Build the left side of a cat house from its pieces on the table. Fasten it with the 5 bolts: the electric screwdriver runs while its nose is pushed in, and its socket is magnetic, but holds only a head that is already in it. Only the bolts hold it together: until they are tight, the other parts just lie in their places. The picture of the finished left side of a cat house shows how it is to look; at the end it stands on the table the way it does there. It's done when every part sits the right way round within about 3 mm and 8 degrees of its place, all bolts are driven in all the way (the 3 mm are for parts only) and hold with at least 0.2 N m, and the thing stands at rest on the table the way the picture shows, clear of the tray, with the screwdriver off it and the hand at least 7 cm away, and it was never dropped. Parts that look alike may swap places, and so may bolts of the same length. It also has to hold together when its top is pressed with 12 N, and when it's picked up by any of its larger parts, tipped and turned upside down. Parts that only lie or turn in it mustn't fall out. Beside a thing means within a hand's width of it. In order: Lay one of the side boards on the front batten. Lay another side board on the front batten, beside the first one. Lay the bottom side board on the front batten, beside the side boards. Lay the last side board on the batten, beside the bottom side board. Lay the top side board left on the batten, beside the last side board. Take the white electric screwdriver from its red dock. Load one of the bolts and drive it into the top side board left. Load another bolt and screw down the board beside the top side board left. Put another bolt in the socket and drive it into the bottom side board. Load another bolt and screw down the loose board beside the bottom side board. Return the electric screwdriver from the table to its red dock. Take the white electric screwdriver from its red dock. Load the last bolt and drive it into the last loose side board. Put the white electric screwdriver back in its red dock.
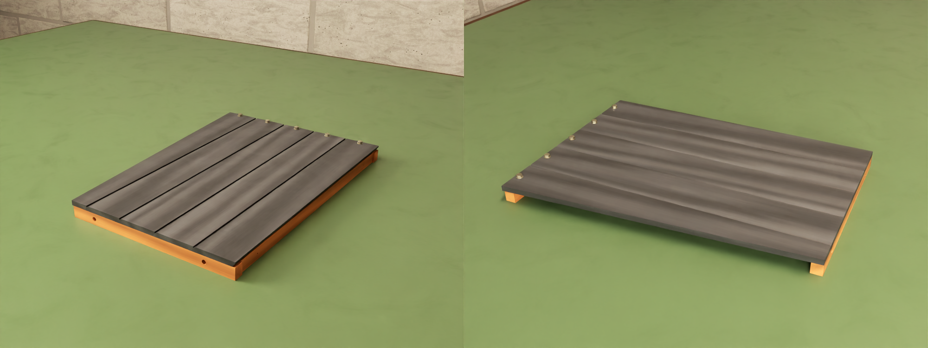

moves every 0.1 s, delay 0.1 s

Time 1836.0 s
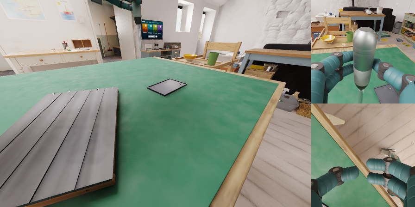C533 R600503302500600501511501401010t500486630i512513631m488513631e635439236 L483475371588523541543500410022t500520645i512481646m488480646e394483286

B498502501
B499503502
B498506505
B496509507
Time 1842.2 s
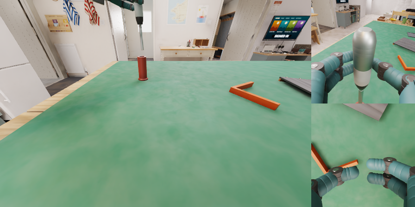C533 R601503307500600500512500401010t500486630i512513631m488513631e636439241 L484474373588524542543500410022t500520645i512481646m488480646e395483288

hold
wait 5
Lt500471485
hold
hold
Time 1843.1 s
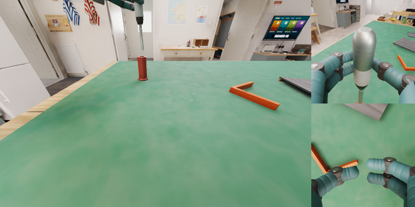C533 R601503307500600500512500401010t500486630i512513631m488513631e636439241 L484475373588524542543500410022t500520645i512481646m488480646e395483288

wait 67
L500501500500500501500
L500503501499500502500
L500504501499500503500
L500504500499500503500
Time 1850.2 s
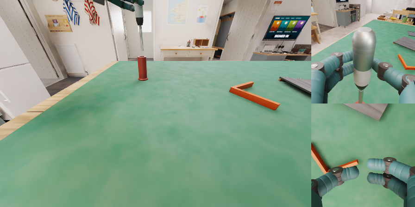C533 R601503307500600500512500401010t500486630i512513631m488513631e636439241 L484476374587526542543500410022t500520645i512481646m488480646e396482288

L500503500
hold
hold
hold
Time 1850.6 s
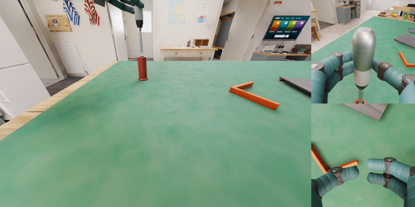C533 R601503307500600500512500401010t500486630i512513631m488513631e636439241 L484477374587528541543500410022t500520645i512481646m488480646e396482288

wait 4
L500502500
L500504500
L500505500
L500505500
L500505499
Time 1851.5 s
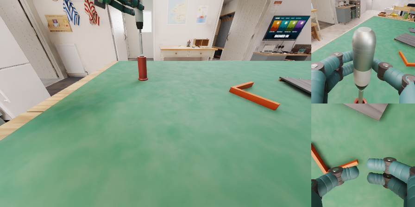C533 R601503307500600500512500401010t500486630i512513631m488513631e636439241 L484479374587528541543500410022t500520645i512481646m488480646e396483288

L500505499
L500505500
L500505500
L500504500
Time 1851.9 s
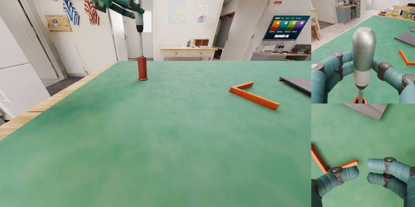C533 R601503307500600500512500401010t500486630i512513631m488513631e636439241 L484481374587528541543500410022t500520645i512481646m488480646e396484288

L501504500
L500505500
L499506500
L499505499
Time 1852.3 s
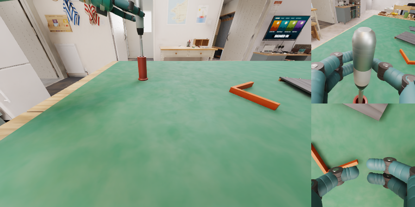C533 R601503307500600500512500401010t500486630i512513631m488513631e636439241 L484484374587528541543500410022t500520645i512481646m488480646e396486287

L500505499
L500505500
L500505500
L499505500
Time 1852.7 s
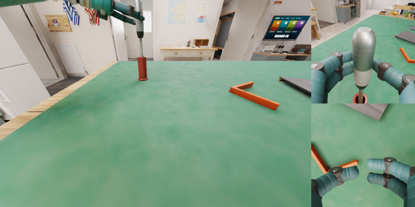C533 R601503307500600500512500401010t500486630i512513631m488513631e636439241 L484486374587528541543500410022t500520645i512481646m488480646e396487287

L500505500
L500505500
L500505500
L500506500
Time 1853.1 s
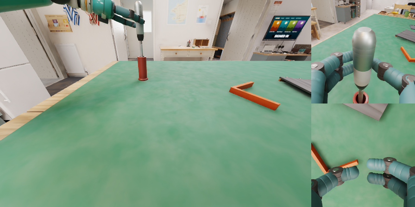C533 R601503307500600500512500401010t500486630i512513631m488513631e636439241 L484488374587528541543500410022t500520645i512481646m488480646e396488286

L501505500
L500505500
L500505499
L500505499
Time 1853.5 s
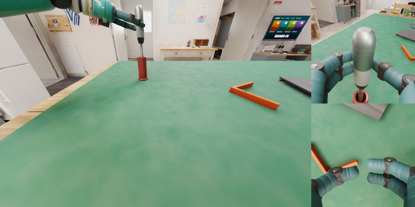C533 R601503307500600500512500401010t500486630i512513631m488513631e636439241 L484491374587528541543500410022t500520645i512481646m488480646e397490286

L500504499
L500505500
L500505500
L500505500
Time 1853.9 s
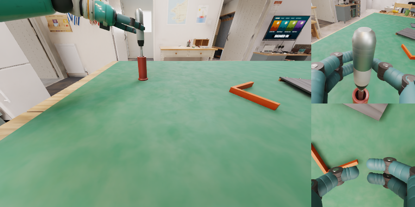C533 R601503307500600500512500401010t500486630i512513631m488513631e636439241 L484493373587528541543500410022t500520645i512481646m488480646e397491286

L499505500
L499505500
L500505500
L501505500
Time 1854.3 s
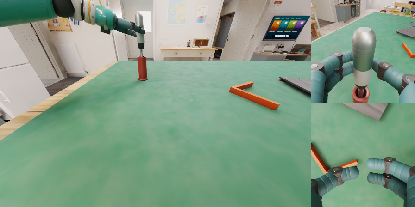C533 R601503307500600500512500401010t500486630i512513631m488513631e636439241 L484496374587528541543500410022t500520645i512481646m488480646e397492285

L500505500
L500505500
L500505500
L500505500
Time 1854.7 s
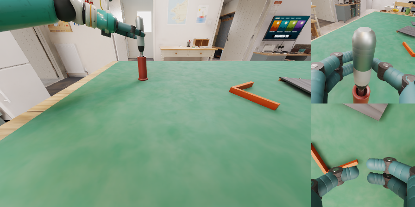C533 R601503307500600500512500401010t500486630i512513631m488513631e636439241 L484498374587528541543500410022t500520645i512481646m488480646e398494285

L499505500
L499504499
L500504499
L500504500
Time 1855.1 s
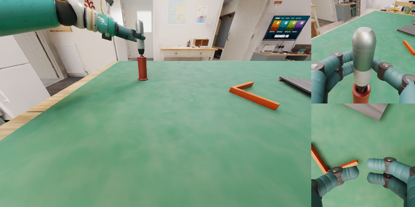C533 R601503307500600500512500401010t500486630i512513631m488513631e636439241 L484500373587528541543500410022t500520645i512481646m488480646e398495284

L500505500
L500505500
L500506500
L500506500
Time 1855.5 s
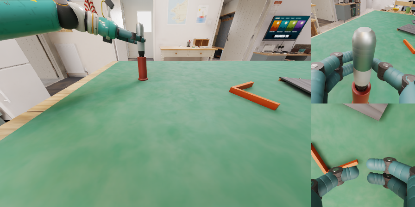C533 R601503307500600500512500401010t500486630i512513631m488513631e636439241 L484503374587528541543500410022t500520645i512481646m488480646e398496284

L500505500
L500504499
L500504499
L500505499
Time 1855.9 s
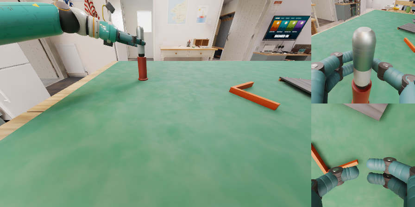C533 R601503307500600500512500401010t500486630i512513631m488513631e636439241 L484505373587527542543500410022t500520645i512481646m488480646e399498283

L500506500
L500500500t500472486
hold
L500500500
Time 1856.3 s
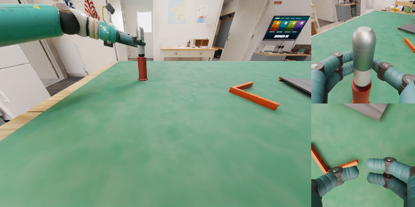C533 R601503307500600500512500401010t500486630i512513631m488513631e636439241 L484505374587528542543500410022t500519645i512481646m488480646e399498284

hold
hold
hold
hold
hold
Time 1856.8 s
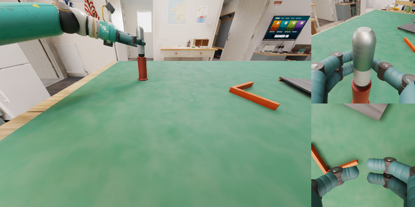C533 R601503307500600500512500401010t500486630i512513631m488513631e636439241 L484505374587528541543500410022t500520645i512481646m488480646e399497284

Lt500475489i500519493m500521492
Lt500489496i500508497m500509497
Lt500501500i500499500m500499500
Lt500502500i500498500m500498500
Lt500503500i500498500m500498500
Lt500503500i500497500m500497500
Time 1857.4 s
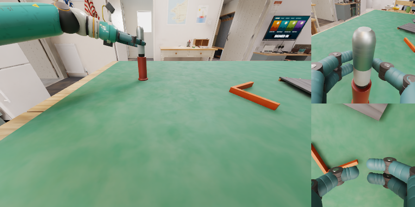C533 R601503307500600500512500401010t500486630i512513631m488513631e636439241 L484505373587528541543500410028t500522645i512478646m488477646e399497284

Lt500511500i500490500m500490500
Lt500516500i500485500m500486500
Lt500513500
hold
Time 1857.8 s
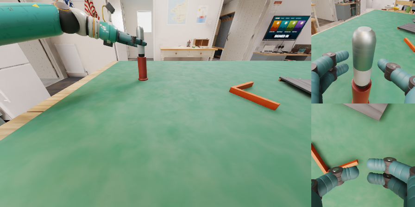C533 R601503307500600500512500401010t500486630i512513631m488513631e636439241 L484505373587528541543500410054t500536645i512465646m488465646e399497284

hold
hold
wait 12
L497500499
L491500496
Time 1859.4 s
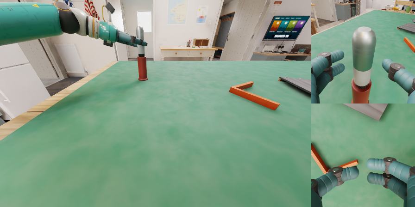C533 R601503307500600500512500401010t500486630i512513631m488513631e636439241 L484505373587528541543500410059t500539645i512463646m488463646e398498283

L483498492
L474495487
L470488485
L472474487
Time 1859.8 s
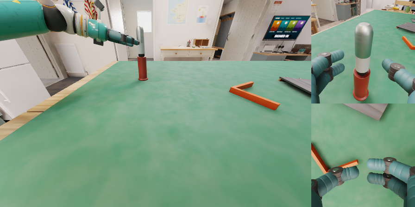C533 R601503307500600500512500401010t500486630i512513631m488513631e636439241 L474502368587528542543500410059t500539645i512463646m488463646e390496277

L480462492
L491456496
L498456499
L501460501
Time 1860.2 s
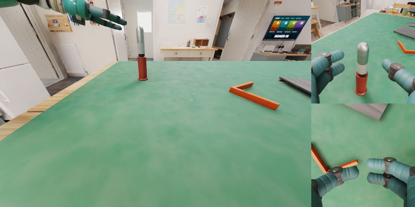C533 R601503307500600500512500401010t500486630i512513631m488513631e636439241 L468484366587528542543500410059t500539645i512463646m488463646e385487277

L500467501
L500477500
L500486499
L500494500
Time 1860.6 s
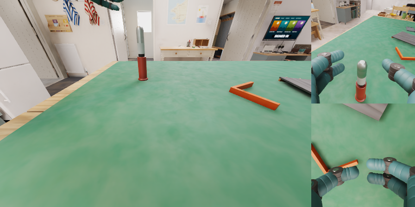C533 R601503307500600500512500401010t500486630i512513631m488513631e636439241 L468474366587528541543500410059t500539645i512463646m488463646e385481279

L500498500
hold
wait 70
L498500500499500502500t500498500i500501500m500501500
L494500499497501506500t500494500i500504500m500504500
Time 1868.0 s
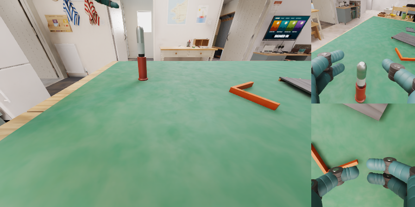C533 R601503307500600500512500401010t500486630i512513631m488513631e636439241 L468473366586529541543500410059t500538645i512463646m488463646e385481279

L487499497495501512500t500490499i500507499m500507499
L480498496492501518500t500501500i500501500m500501500
L475497495490501524500t500504500
L471497496489502528500t500505501i500497501m500497501
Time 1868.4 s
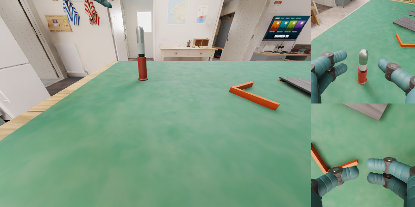C533 R601503307500600500512500401010t500486630i512513631m488513631e636439241 L460473364577554535541501409052t500535645i512466646m488466646e384469281

L468498496487502530500
L468498496487502531500
L469499496487502531500
L470500496487502531500
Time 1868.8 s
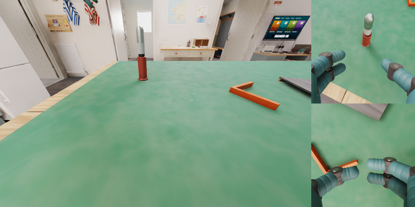C533 R601503307500600500512500401010t500486630i512513631m488513631e636439241 L445473362545587520538501407056t500537646i512464647m488464647e392453288

L473501496488501530500
L476501496489501527500
L480501497491501522500e522479509
L486501498493502516500e515480504
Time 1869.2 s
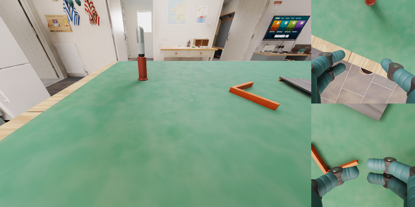C533 R601503307500600500512500401010t500486630i512513631m488513631e636438241 L433474360509600504536500407056t500537646i512464647m488464647e402443293

L491500499496501510500
L496503499
hold
hold
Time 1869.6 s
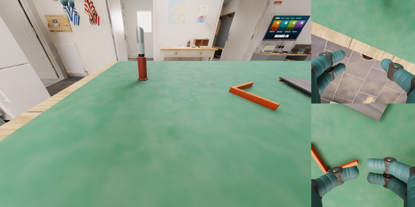C533 R601505311500600500512500401010t500486630i512513631m488513631e636441245 L431476364500600500536500407056t500537646i512464647m488464647e405442298

hold
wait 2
B501497500
B502492500
B503487500
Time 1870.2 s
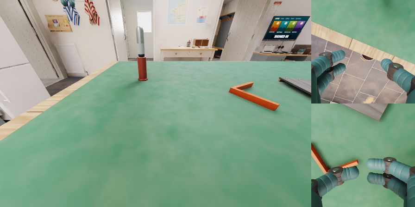C533 R602505311500600500512500401010t500486630i512513631m488513631e638441246 L432476364500600500536500407056t500537646i512464647m488464647e406442298

B505482500
B506477500
B507473500
B508469500
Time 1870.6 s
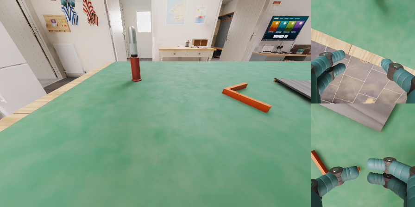C533 R603504306500600500512500401010t500486630i512513631m488513631e638440240 L434476360500600500535500406056t500537646i512464647m488464647e407442295

B509467500
B509465499
B509464499
B509464500
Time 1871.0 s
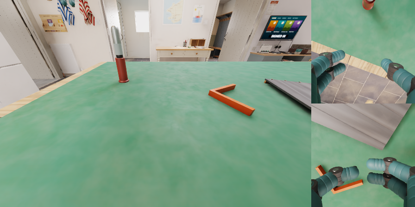C533 R603503308500600500512500401010t500486630i512513631m488513631e639439242 L434475360500600500535500406056t500537646i512464647m488464647e407441295

B509464500
B509465500
B509467500
B508470500
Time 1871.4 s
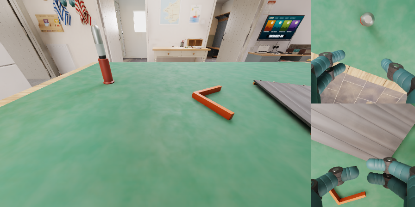C532 R608503308500600500513500401010t500486630i512513631m488513631e643438242 L438474360500600500536500407056t500537646i512464647m488464647e411440294

B507473500
B506477500
B505481500
B504486500
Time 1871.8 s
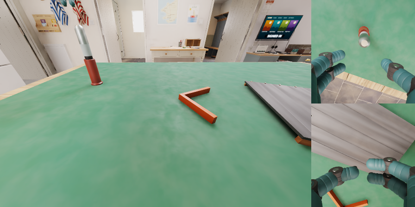C533 R608506308500600500512500401010t500486630i512513631m488513631e643441243 L438477361500600500536500407056t500537646i512464647m488464647e412443295

B503491500
hold
hold
hold
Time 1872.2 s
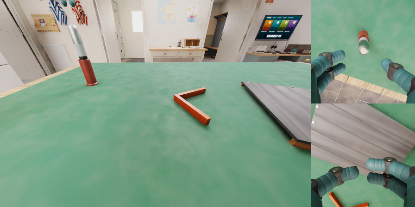C532 R600503302500600500511500401010t500486630i512513631m488513631e635439236 L431474357500600500534500406056t500537646i512464647m488464647e404440292

hold
hold
hold
hold
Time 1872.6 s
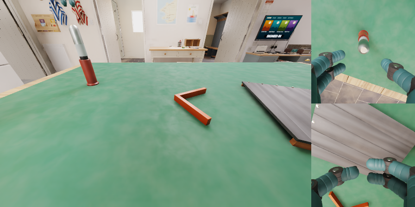C532 R601503302500600500511500401010t500486630i512513631m488513631e635439236 L432474357500600500534500406056t500537646i512464647m488464647e404440292

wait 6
L500502500
L500507499
L500513498e494501497
Re500500500 L500517498
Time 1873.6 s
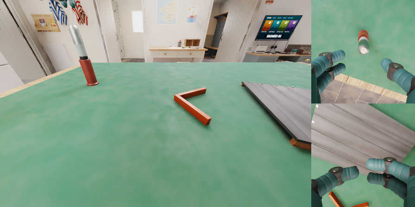C532 R601503302500600500511500401010t500486630i512513631m488513631e635438236 L432476357500600500534500406056t500537646i512464647m488464647e403441291

L500517498e493503497
Re500504500 L499518498
L500503500e496498497
hold
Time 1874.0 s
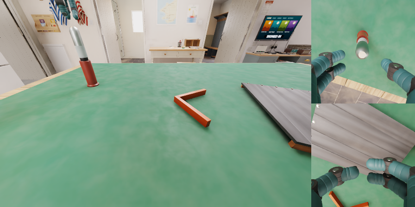C532 R601505302500600500511500401010t500486630i512513631m488513631e635440236 L431484356500600500534500406056t500537646i512464647m488464647e401445290

hold
hold
hold
hold
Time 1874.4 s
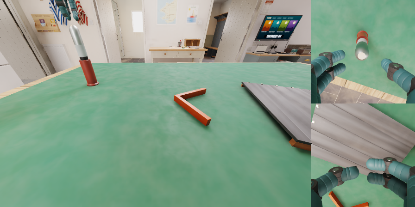C532 R601503302500600500511500401010t500486630i512513631m488513631e635439236 L432484356500600500534500406056t500537646i512464647m488464647e400443290

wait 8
L500501500
L500508501
L500516502
L500524502
L500529501
